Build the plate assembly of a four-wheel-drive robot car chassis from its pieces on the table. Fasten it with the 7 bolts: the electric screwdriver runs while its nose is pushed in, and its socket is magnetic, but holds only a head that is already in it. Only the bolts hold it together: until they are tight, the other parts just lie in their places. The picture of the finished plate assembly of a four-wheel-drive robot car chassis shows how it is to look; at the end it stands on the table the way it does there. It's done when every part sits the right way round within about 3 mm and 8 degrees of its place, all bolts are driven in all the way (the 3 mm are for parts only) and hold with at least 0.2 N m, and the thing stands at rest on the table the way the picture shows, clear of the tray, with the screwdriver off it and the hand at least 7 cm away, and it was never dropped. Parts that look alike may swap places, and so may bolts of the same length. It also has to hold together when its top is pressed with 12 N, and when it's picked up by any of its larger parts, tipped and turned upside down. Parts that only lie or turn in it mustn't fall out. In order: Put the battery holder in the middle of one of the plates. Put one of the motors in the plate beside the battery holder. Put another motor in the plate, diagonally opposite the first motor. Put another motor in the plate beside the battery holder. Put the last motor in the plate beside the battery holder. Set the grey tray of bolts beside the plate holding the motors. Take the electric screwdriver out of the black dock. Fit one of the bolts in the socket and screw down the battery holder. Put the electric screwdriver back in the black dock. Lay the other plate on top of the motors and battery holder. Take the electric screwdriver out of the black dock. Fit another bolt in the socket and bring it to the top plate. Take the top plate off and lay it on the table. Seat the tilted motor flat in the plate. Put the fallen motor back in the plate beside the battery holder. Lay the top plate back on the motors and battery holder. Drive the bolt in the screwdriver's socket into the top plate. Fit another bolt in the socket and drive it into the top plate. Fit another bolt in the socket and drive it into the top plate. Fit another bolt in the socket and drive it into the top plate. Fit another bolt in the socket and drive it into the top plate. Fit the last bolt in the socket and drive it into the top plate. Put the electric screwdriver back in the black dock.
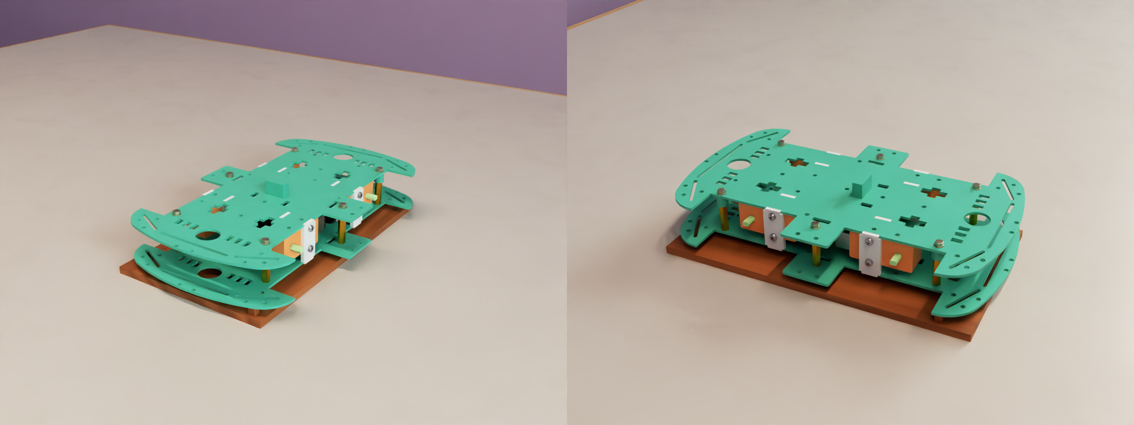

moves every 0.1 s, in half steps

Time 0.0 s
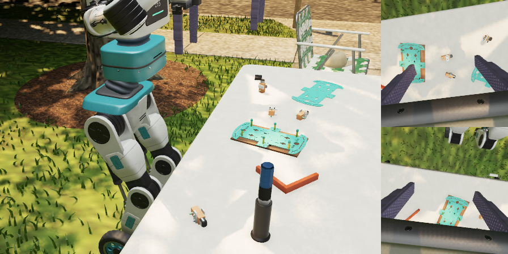C528 R495581535500600500532500595128e460543476 L559577591500600500532500595128e535529660

hold
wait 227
R499500498 L501500497 B500500495
R494500494500502500500 L499500487500502500500 B500500485
R484500486500506500500 L495500474500506500500 B500500474
R478500481500508500500 L493500464500508500500 B500500464
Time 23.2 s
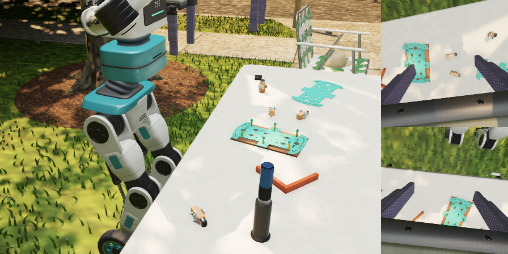C528 R492581533499600500536500593128e452543474 L559577585500600499536501593128e538529652

R476500482500508500500 L492500462500510500500 B500500455
R479500485500508500500 L491500463500508500500 B500500447
R478500488500508500500 L488500467499508498500 B500500440
R479500490500508500500 L489500472499508498500 B500500434
R481500493500506500500 L489498476500506500500 B501500429
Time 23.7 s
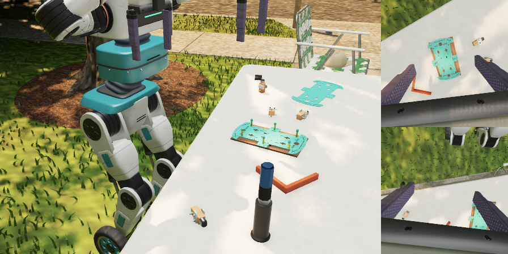C528 R467581518500600500563500578128e416544472 L547577548499600500563501578128e542529620

R484500494500506500500 L490498480500504500500 B501500425
R488500496 L492500484499504498500 B500500423
R492500498500502500500 L492500488 B500500422
R496498500 B500500424
L500500500 B500500426
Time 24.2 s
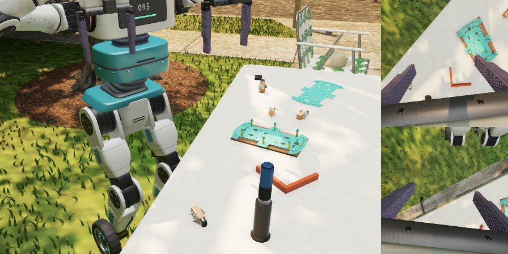C528 R437581512500600500585500553128e375545483 L522577514500600500585500553128e539529584

R504500500 L505500504 B500500430
R507500500501498502500 L508500509500498500500 B500500435
R513500501501496502500 L514500510500496500500 B500500442
R518500498500494500500 L519500514500494500500 B501500449
R521500496500494500500 L522500516500494500500 B501500458
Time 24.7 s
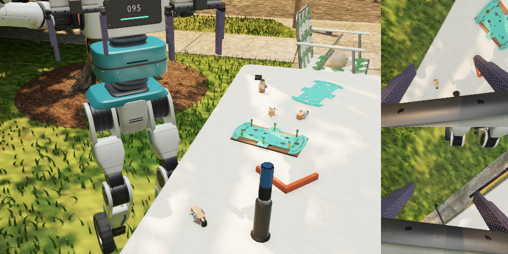C528 R417581513500600500594500534128e350545500 L501577497500600500594500534128e534529561

R522500498500494500500 L527500516500494500500 B500500467
R525500498500492500500 L530500517500492500500 B500500477
R528500496500492500500 L532500520498492501500 B500500487
R529500493500492500500 L535500521501492502500 B501500499
R532500494500490500500e527490490 L538500523501490502500 B505500511
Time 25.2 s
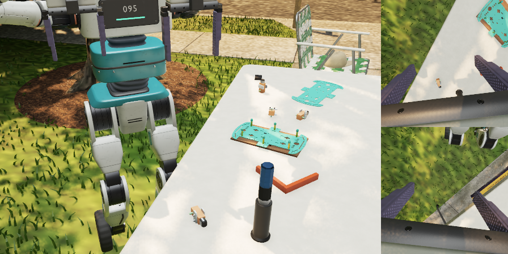C528 R416581513500600501595500532128e350544502 L500577496500600499594500533128e539529559

R534500494500488500500 L540500525500490500500 B511500523
R534500494500490500500 L540502525500490500500e529496531 B517501534
R534502494500490500500 L536502527501490502500 B523501545
R532500498500490500500 L532500527501490502500 B527501554
R529500500500492500500 L529500527502490499500 B531501562
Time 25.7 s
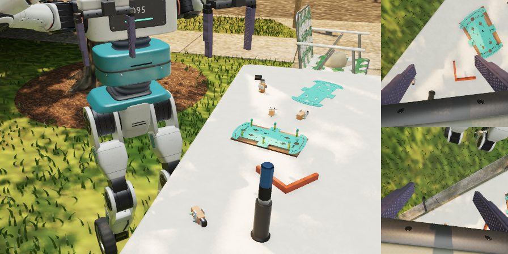C528 R441581504499600501585500553128e379542480 L526577506499600499585501553128e556529575

R524500501499492498500 L523500525502492499500 B534502568
R520500501499492498500 L519500521500494500500 B536503573
R517500504 L514500517500494500500 B537503575
R510500505500498500500 L508500512 B537503574
B535502571
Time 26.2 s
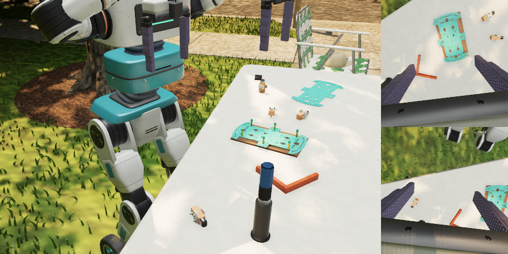C528 R483581494500600501563500578128e430542453 L562577524500600499562501579128e571530599

R496500498 L498500497 B533502567
R492500498500502500500 L495500492500502500500 B530502561
R488500496500504500500 L493500485500506500500 B526502553
R485500491499506498500 L492500477500506500500 B521501544
R478498488499508498500 L489498469500506500500 B516500533
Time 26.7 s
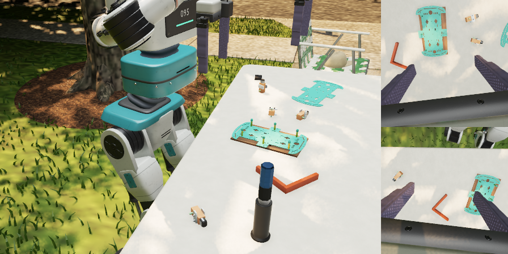C528 R516581493499600500543500590128e469543441 L587577540500600499543501590128e576530612

R474498486500508500500 L488498463500510500500 B510500521
R472500482500510500500 L487500458500510500500 B504500509
R472500482500510500500 L488500460500510500500
R477498486500508500500 L490498466502508499500
R486500493 L493500478499504498500
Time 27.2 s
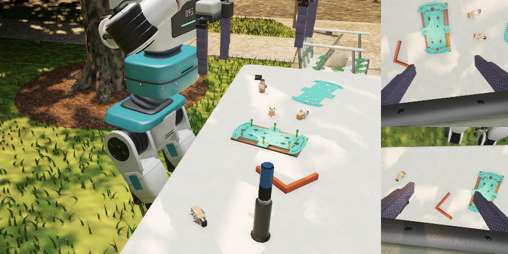C528 R514581489500600500548500588128e469543437 L587577533499600500547500588128e576529604

R495500496498502501500 L499502491499502498500
hold
R500500500
hold
hold
hold
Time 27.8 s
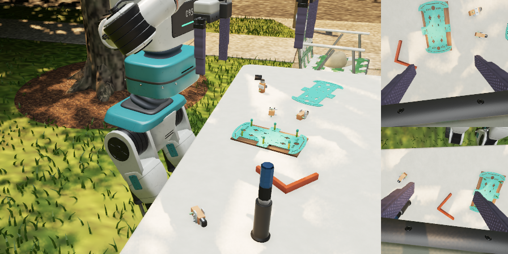C528 R513581489499600500548501588128e468543437 L587577532500600500548500588128e576529603

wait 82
L500500500500500500460
L504498502500496500460
L509498506501490502460
L516496518502480503460
L525494531500470504467
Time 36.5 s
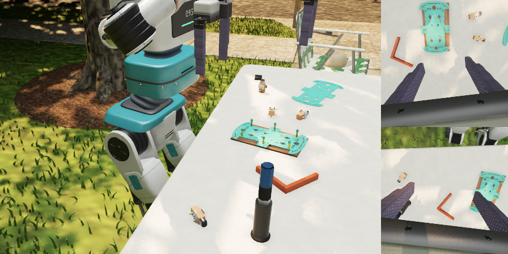C528 R513581488499600500548501588128e468543437 L589576535498600501538500593087e576529604

L534492542502460506500
L540492548503452508500e498488530
L540494555504450507500
L537496562504448507500e497492540
L534500568506448506500
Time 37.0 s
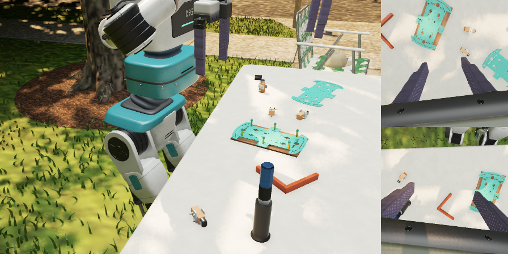C528 R513581489499600500548501587128e468544437 L600575550491600501492498600072e576528614

L530500573506450506500
L526504578507450507500
L524508582509450506500e494498554
L521508584509452506500e490490554
L518508584509454506500
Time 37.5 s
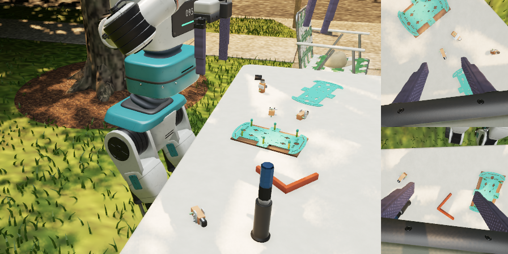C528 R513581489499600500548500588128e468543437 L606576570485599502451491586072e575528628

L516512585509454506500
L515516586510456505500
L512518585510456505500
L509518587510456505500
L507520588512458504500e484512549
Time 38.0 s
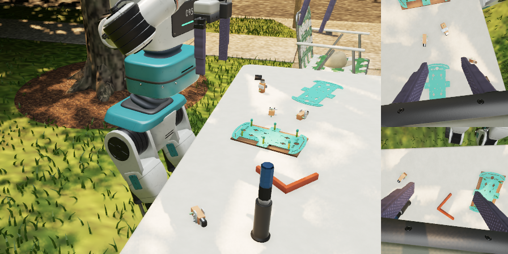C528 R513581489499600500548500588128e468543437 L610581596478597502417480552072e572532643

L507522588512458504500
L504524588512458504500
L501528590513458506500
L497530585513458506500
L497530580515460505500
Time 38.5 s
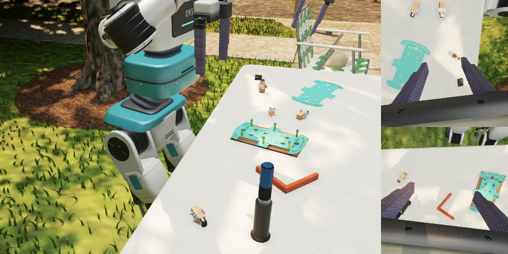C528 R513581489499600500548501588128e468543437 L610589620471596503405471512072e568538656

L496530579514462503500
L494532580514462503500
L493536578515462505500e480516532
L491540575515462505500
L487542572514464503500
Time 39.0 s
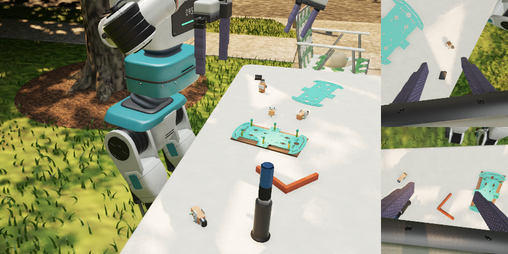C528 R513581489499600500548500588128e468543437 L608598640467594504408468477072e563544665

L485544574515464505500
L484544572517462504500
L482548568517462504500
L481550567517464504500
L479552568518464503500
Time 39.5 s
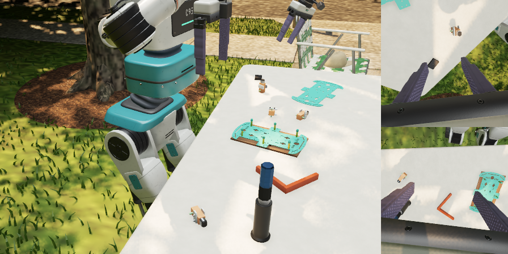C528 R513581489499600500548501588128e468543437 L604611660461592505424471441072e557551672

L476558566518462503500
L472562563519460504500
L468564561521460503500
L466566558521462503500e479532519
L466564550521462503500
